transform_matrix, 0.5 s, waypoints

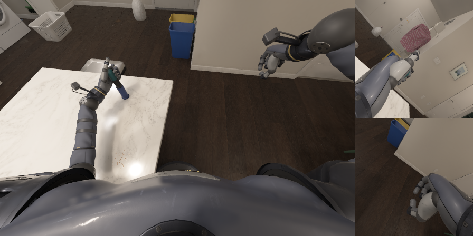R 471 -329 275, 0 -1 -100, 98 -21 0, 6, tips 18 32 106, 18 62 108, 6 44 74, -10 41 66, -21 39 60. L 604 261 187, 35 -93 12, -93 -36 -9, 0, tips 63 -92 84, 22 -51 82, 5 -48 82, -12 -47 80, -30 -53 79. Base. Camera 114 -2 598, 47 -1 -89, -2 -100 0
right matrix: 0.207 0.978 0.003 0.471 0.978 -0.207 -0.008 -0.329 -0.007 0.005 -1.000 0.275; gripper: 0.006; thumb: 0.018 0.032 0.106; index: 0.018 0.062 0.108; middle: 0.006 0.044 0.074; ring: -0.010 0.041 0.066; little: -0.021 0.039 0.060
left matrix: -0.131 -0.927 0.353 0.604 0.078 -0.364 -0.928 0.261 0.988 -0.094 0.121 0.187; gripper: 0.000; thumb: 0.063 -0.092 0.084; index: 0.022 -0.051 0.082; middle: 0.005 -0.048 0.082; ring: -0.012 -0.047 0.080; little: -0.030 -0.053 0.079
base: 0.000 0.000 0.000

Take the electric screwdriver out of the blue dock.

right matrix: 0.207 0.978 0.003 0.471 0.978 -0.207 -0.007 -0.329 -0.006 0.005 -1.000 0.275; gripper: 0.007; ring: -0.010 0.040 0.066
left matrix: -0.133 -0.927 0.350 0.604 0.080 -0.362 -0.929 0.261 0.988 -0.095 0.123 0.187; thumb: 0.032 -0.065 0.103; index: 0.021 -0.042 0.063; middle: 0.005 -0.041 0.064; ring: -0.010 -0.037 0.061; little: -0.023 -0.037 0.054
base: 0.000 0.000 -0.001
